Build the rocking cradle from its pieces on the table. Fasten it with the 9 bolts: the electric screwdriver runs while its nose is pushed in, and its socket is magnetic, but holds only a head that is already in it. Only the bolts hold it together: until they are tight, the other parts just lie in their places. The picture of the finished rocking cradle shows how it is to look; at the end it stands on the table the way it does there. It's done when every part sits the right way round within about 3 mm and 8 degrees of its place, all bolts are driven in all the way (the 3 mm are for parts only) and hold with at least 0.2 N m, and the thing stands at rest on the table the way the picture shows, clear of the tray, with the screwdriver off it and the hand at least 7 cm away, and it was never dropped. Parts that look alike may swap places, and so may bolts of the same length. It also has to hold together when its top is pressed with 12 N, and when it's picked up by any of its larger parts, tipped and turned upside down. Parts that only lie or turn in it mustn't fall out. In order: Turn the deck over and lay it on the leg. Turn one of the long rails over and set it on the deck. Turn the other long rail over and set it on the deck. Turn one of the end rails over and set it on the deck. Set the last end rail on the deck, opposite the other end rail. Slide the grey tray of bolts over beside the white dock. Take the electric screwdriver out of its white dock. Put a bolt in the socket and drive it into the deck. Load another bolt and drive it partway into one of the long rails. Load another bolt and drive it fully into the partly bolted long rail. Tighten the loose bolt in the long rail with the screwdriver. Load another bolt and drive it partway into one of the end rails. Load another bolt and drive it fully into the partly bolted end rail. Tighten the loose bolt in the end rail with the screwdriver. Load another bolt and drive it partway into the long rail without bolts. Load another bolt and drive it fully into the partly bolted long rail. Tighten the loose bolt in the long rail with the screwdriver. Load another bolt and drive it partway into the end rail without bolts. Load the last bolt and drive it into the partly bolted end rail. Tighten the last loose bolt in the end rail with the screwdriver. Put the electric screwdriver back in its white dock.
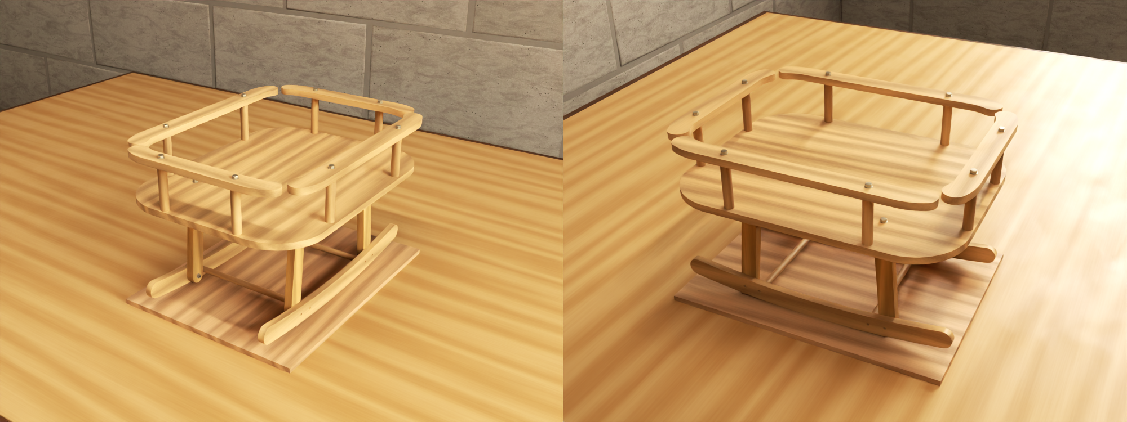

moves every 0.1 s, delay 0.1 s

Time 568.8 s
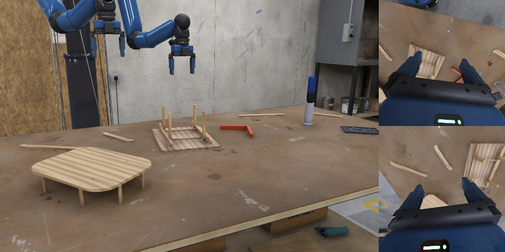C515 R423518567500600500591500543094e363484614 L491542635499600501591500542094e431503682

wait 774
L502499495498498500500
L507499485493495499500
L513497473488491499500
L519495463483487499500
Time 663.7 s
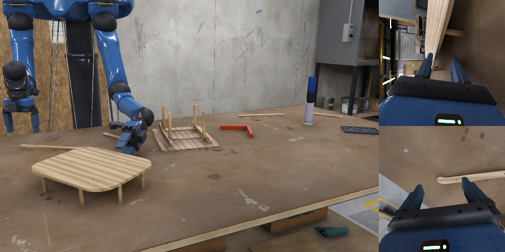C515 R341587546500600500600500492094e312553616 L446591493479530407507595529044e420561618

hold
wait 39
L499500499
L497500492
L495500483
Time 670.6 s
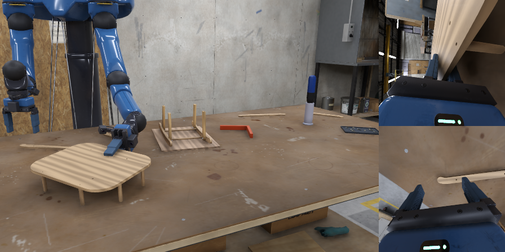C515 R341587546500600500600500492094e312553616 L441588475480524405506597523021e423547601

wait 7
L501509500507500499500
L502500499503500500500
L502490498499501501500
L502485500498501501500
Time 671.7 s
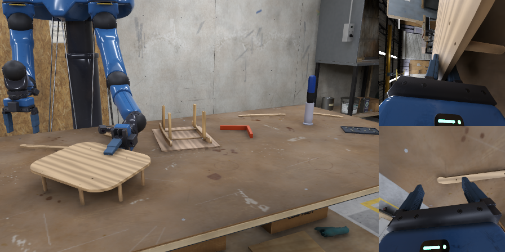C515 R341587546500600500600500492094e312553616 L441586475480521404505598520017e423547601

L501482500497500502500
L501479499495500502500
L500473498492500502500
L500474500491500502500
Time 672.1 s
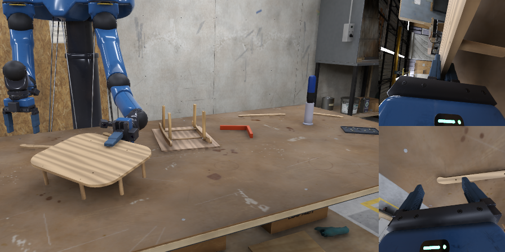C515 R342587545500600500600500492094e312553616 L442578475479511403503599511012e423549603

L500476501491500502500
L500485501
hold
hold
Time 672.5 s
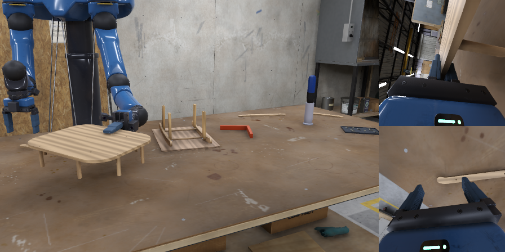C515 R341587545500600500600500492094e312553616 L442569475479501402500600501012e423550604

L500498501498500500500
hold
L500498501499500501500
hold
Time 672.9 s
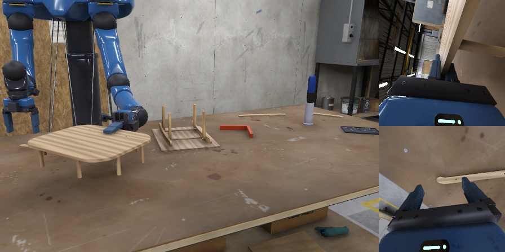C515 R341587545500600500600500492094e312553616 L442569475479500402500600500012e423550604

hold
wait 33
L499493501
L497482500498501500500
L495470499498502497500
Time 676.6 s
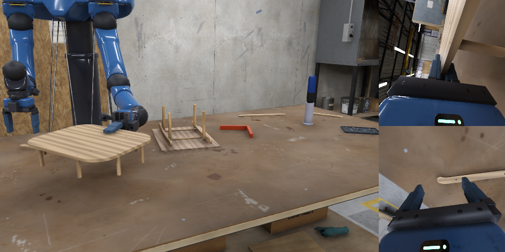C515 R341587545500600500600500492094e312553616 L441567475479500402500600500012e422550604

L492459498499503491500
L490456500499504485500
L491462504499503478500
L495472507500501474500
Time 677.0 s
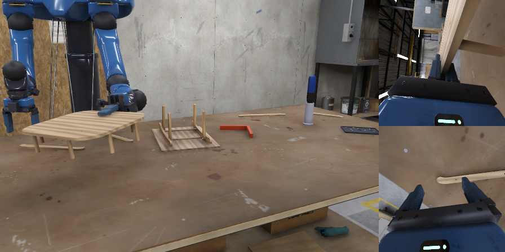C515 R341587545500600500600500492094e312553616 L439553474475504403515599500012e422551605

L498481508500499473500
L502487508500498473500
L505490507501497473500
L507492508502497472500
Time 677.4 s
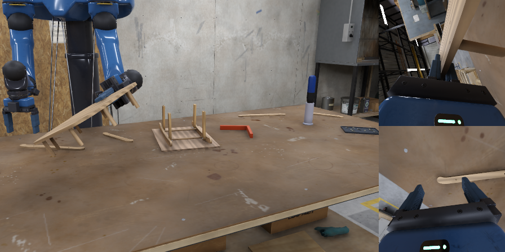C515 R341587545500600500600500492094e312553616 L438545477480517404554584503012e420553606

L510494510502497473500
L513494512503496473500
L514494514503496473500
L515493515503496473500
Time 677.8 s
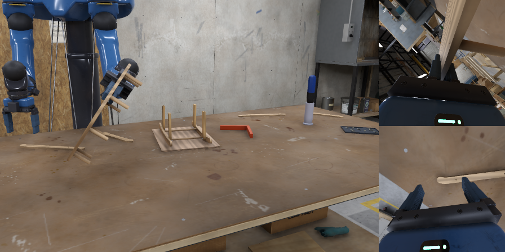C515 R341587545500600500600500492094e312553616 L443543481495529404584553511012e419554608

L517493515504495473500
L518492516505494473500
L518491517506494474500
L518491518507494474500
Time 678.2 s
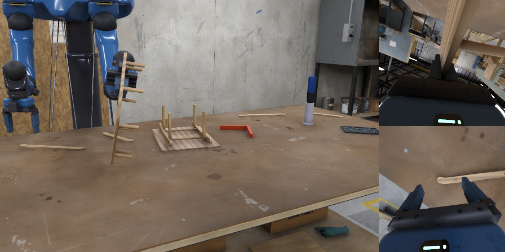C515 R341587545500600500600500492094e312553616 L451540488516535408597512521012e417556610

L519491520508494474500
L521490522508494474500
L523488524509493475500
L524487527510491475500
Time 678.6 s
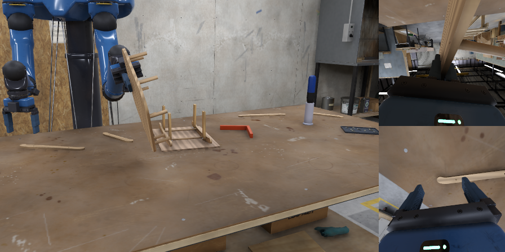C515 R341587545500600500600500492094e312553616 L462536499541536416589465529012e415558612

L523487530511490476500
L522489533512489477500
L522491538513488478500
L521494542514487479500
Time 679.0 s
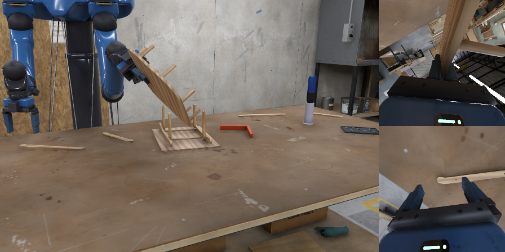C515 R341587545500600500600500492094e312553616 L472531513566532432565431531012e412561615

L518495545514485481500
L515496547515484482500
L512499548515483483500
L510506548515482484500
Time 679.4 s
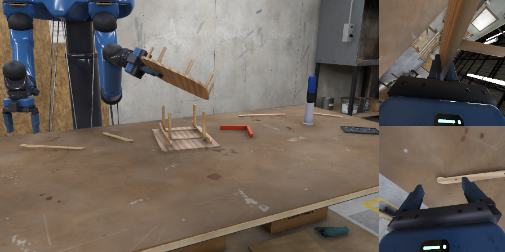C515 R341587545500600500600500492094e312553616 L479529531585525454539412525012e410564619

L509513548515482485500
L506521545513484486500
L502532538511487488500
L499540530508490491500
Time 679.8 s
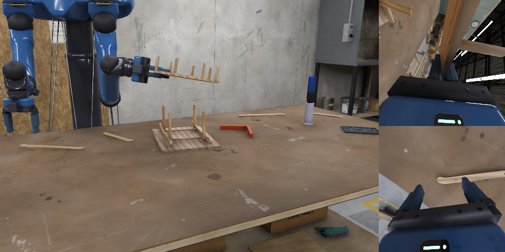C515 R341587545500600500600500492094e312553616 L482536555599509485511401509012e405570633

L499546522506494494500
L499547517504497496500
L498542515503500497500
L497534512
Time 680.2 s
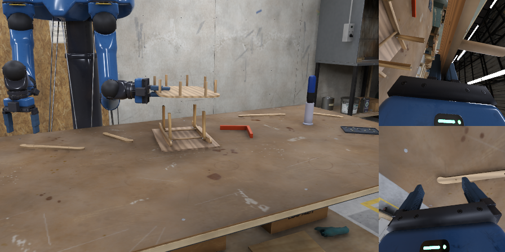C515 R341587545500600500600500492094e312553616 L482555564600502494502400502012e402573645

L498526508501500499500
L499517504
L499507501
L499501500
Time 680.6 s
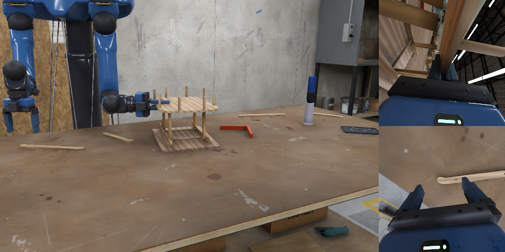C515 R341587546500600500600500492094e312553616 L481565567600501493501400501012e401574648

hold
L499499501
L499499501501500499500
hold
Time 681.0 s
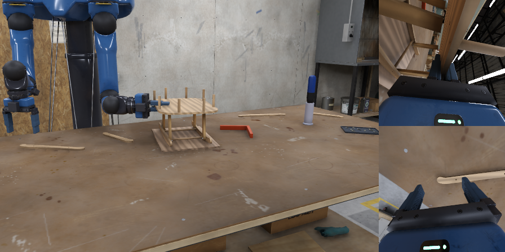C515 R341587546500600500600500492094e312553616 L481566567600501493501400500012e401574648

hold
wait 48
L500500500
L499501500500500498500
L499502500
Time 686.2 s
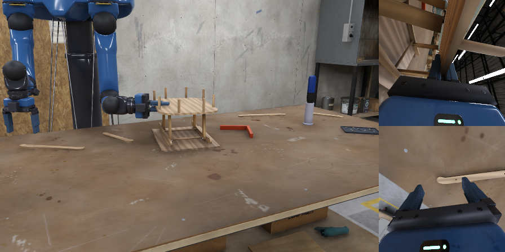C515 R341587545500600500600500492094e312553616 L481567567600501493501400500012e401574648

L499502500
L499501500
L499501500
hold
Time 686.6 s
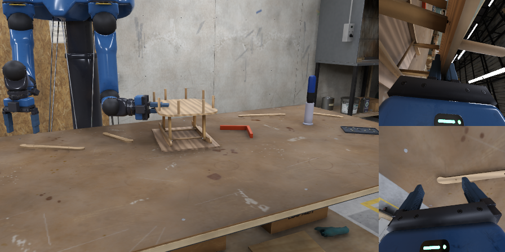C515 R341587545500600500600500492094e312553616 L480568567600500493500400500012e401574648

L500500500
L501500501
L501501501
L500501500500501499500
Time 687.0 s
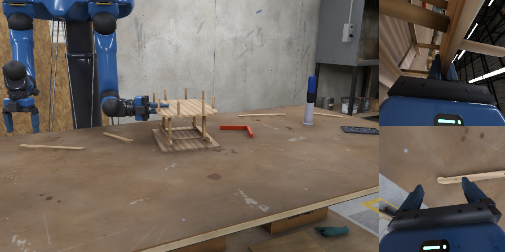C515 R341587546500600500600500492094e312553616 L480568567600500493500400499012e401574648

L500501500
hold
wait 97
L500501500500500500523
hold
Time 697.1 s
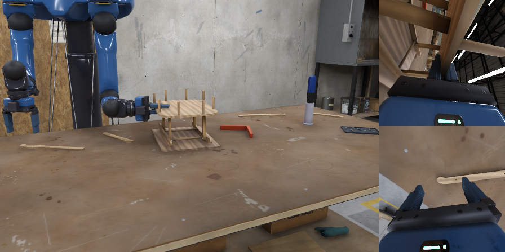C515 R341587546500600500600500492094e312553616 L480569567600500493500400500012e401574648

hold
hold
hold
hold
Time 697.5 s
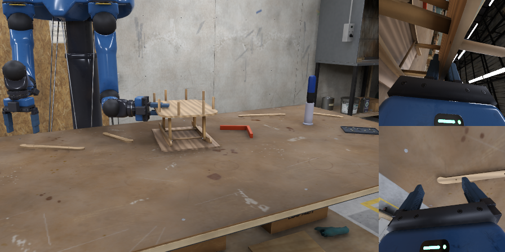C515 R341587546500600500600500492094e312553616 L480569567600500493500400499026e401574648

hold
hold
R501499500500498500500 L496500501
R503498499500492500500 L486501502
R505497497500486500500 L476501502
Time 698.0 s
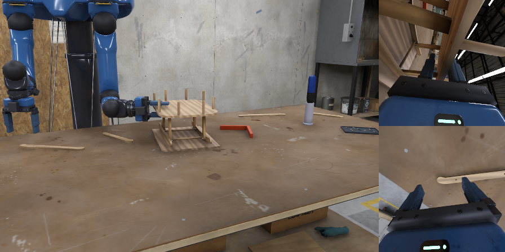C515 R342587546500600500600500493094e312553616 L480569567600500493500400499035e400574649

R508496496500481500500 L471500502
R510495495499476500460 L471499502
R511495495499474500460 L472497503
R512495496500474500460 L473490502
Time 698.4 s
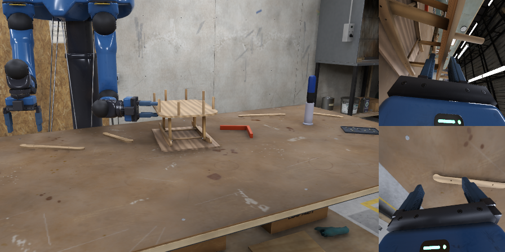C515 R345585543500600500596500527094e315550613 L466569568600500493500400500035e398574652

R512496497500474500500 L474476500
R512497497500474500500 L475465498
R512497497500473500460 L478461500
R512498498499473500470 L483464502
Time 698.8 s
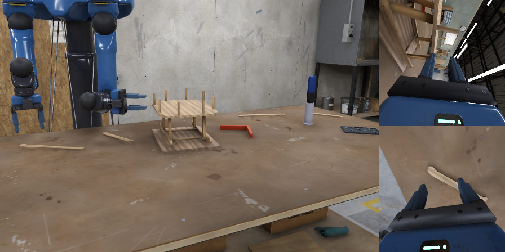C515 R351584542500600500577500563061e318547611 L454558568600500493500400500035e397574650

R511500498499474500500 L490471503
R511501496500474500500 L495480503
R511503496500473500500 L498491502
R511508498500474500500
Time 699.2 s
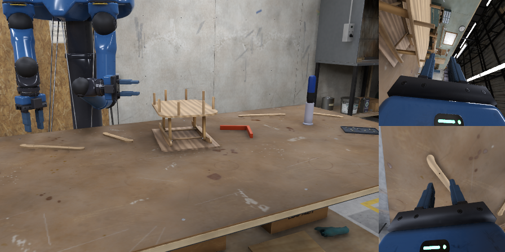C515 R356584540500600500545500589038e321544610 L450547569600500493500400500035e396574649

R510514498500476500500
R508518499500481500500
R504520500500490500500
R501518501500497500500
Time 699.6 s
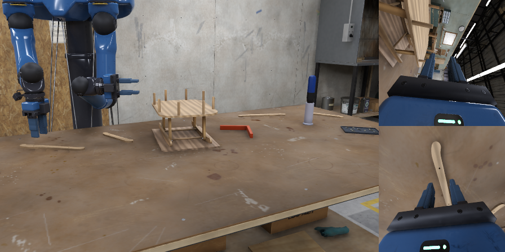C515 R360591540500600500514500599038e322544610 L450547569600500493500400500035e396574649

R500509501
R500502500
hold
hold
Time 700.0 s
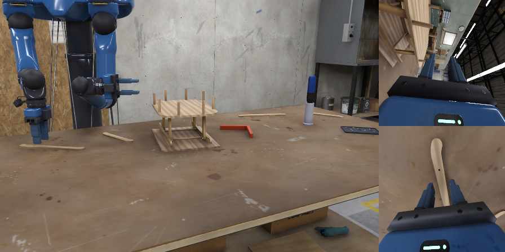C515 R360595540500600500513500599038e322544610 L450547569600500493500400500035e396574649

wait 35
R500501500
R500507501
R501513501
R501515501
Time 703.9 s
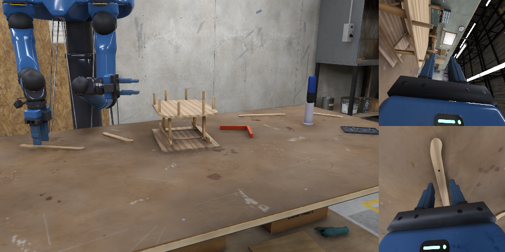C515 R361598540500600500513500599038e322544610 L450547569600500493500400500035e396574649

R500512501
R500507501
hold
R500500500500500500462
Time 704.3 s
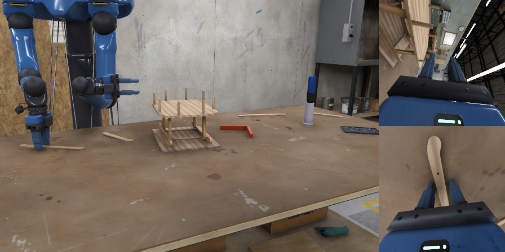C515 R361601540500600500513500599038e322545611 L450547569600500493500400500035e396574649

hold
hold
hold
hold
hold
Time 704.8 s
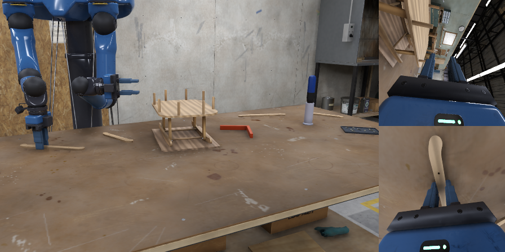C515 R361601540500600500513500599020e322545611 L450547569600500493500400500035e396574649

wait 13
R500496500
R500488499
R502478496499500498500
R507470493498500496500
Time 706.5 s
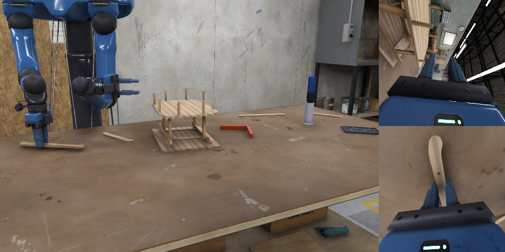C515 R361596539501600500513500599020e322544610 L450547569600500493500400500035e396574649

R516463492498499493500
R526458494497498487500
R534457497498498481500
R539460499499497476500
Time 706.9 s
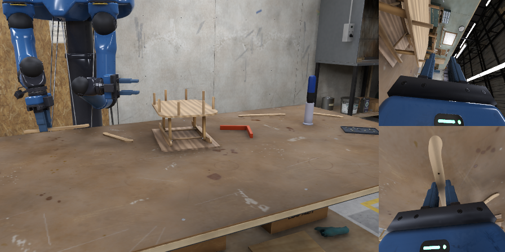C515 R372578537520598496511502599020e323541608 L450547569600500493500400500035e396574649

R540461501500496473500
R539461504501496471500
R537460506502497470500
R535459508504498471500
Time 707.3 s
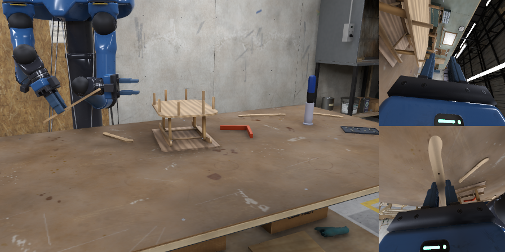C515 R389561539559581500505497600020e321541607 L450547569600500493500400500035e396574649

R531458509505498471500
R525456511506498471500
R520455512507498471500
R515455510508499471500
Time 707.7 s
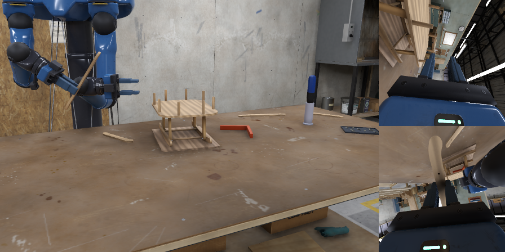C515 R401542543587549508498487599020e319543607 L450547569600500493500400500035e396574649

R510454507509500472500
R506453506511499472500
R500453505512499473500
R493454504513499474500
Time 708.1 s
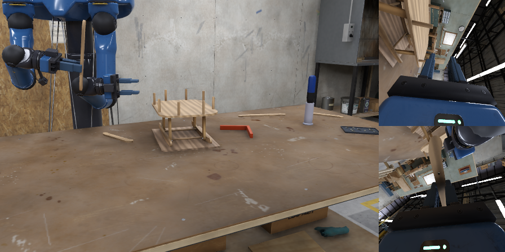C515 R403521546599508513489473596020e316545608 L450547569600500493500400500035e396574649

R487456502514498474500
R481460499515498474500
R477467494516497475500 L500502499499501503500
R475476489517497475500 L501506497496501508500
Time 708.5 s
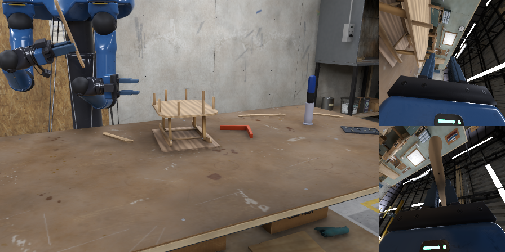C515 R396503546593467514473459587020e313547609 L450547569600502492502400500035e396574649

R472488484517497476500 L502510495493501514500
R468501482517497477500 L500514492491503520500
R468515482517498479500 L496514488490504523504
R473531484514499482500 L492514485490505525500
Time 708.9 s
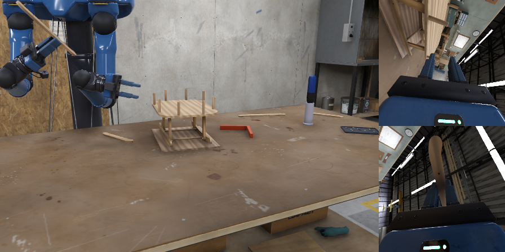C515 R383503539576435505454451574020e311550611 L450553565595528487529405513035e397573645

R479541488510500486500 L488513482489506526500
R484543494506501491500 L483511479490508525500
R487538499503502495500 L478507477490509525500
R491529502501502497500 L474503475490510525500
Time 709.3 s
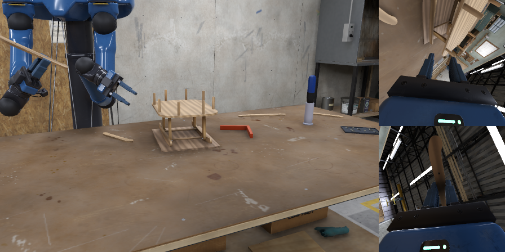C515 R375519535566425497447451569020e310551612 L444558557579555473560423521039e397572640

R495519504 L470498474491512524500
R498508503500500500500 L466494474492514523500
L462490475492515523500
L460484476492516523500
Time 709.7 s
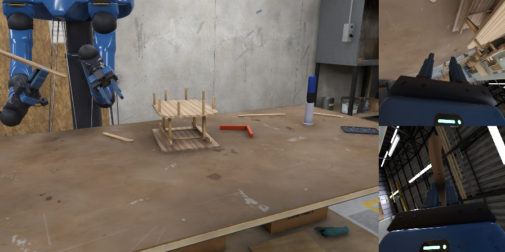C515 R373526536564423495447451569020e310552613 L428556544543574449589457514039e399569631

L460480477492517522500
L459478479493518521500
L458476481494519520500
L458473482494520520500
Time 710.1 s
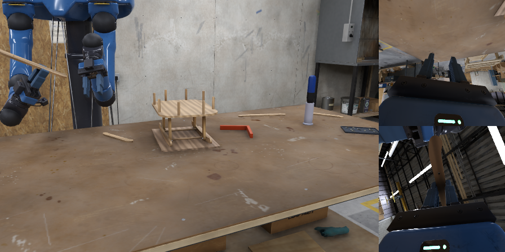C515 R373526536564423495447451569020e310552613 L412548535508576435599485495039e401567624

L461470483494520521500
L464466484495520521500
L466463485496520521500
L468463488497520521500
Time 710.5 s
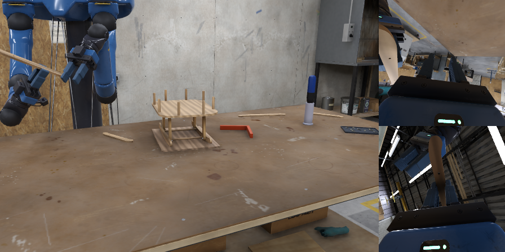C515 R373526536564423495447451569020e310552613 L393532526460564434591517462039e407559611

L471462493498519522500
L473459499498519522500
L473462503498518521500
L472473506499516519500
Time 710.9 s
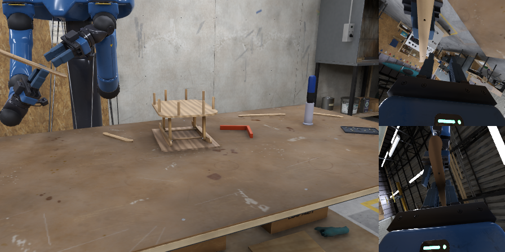C515 R373526536564424495447451569020e310552613 L381515525426543449567541438039e412553603

L474487507500512515500
L480502505500506508500
L487509503
L494505501
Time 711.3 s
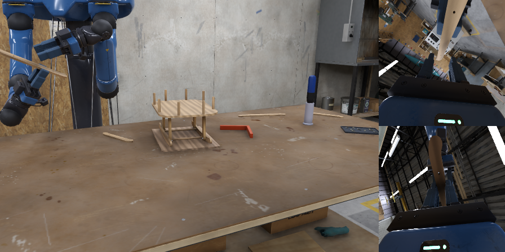C515 R373526536564423495447451569020e310552613 L372514527415533458553549431039e410553604

L499501500
L500500500
hold
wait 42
L499501501
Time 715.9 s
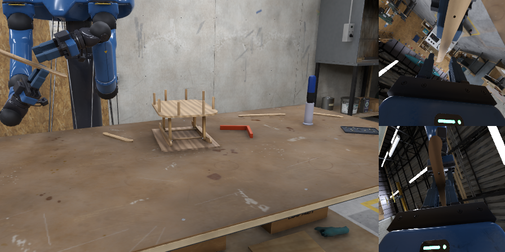C515 R373526536564423495447451569020e310552613 L371515527415532458553549431039e409554605

L498505502
L496508502500500501500
L493509502
L493508501
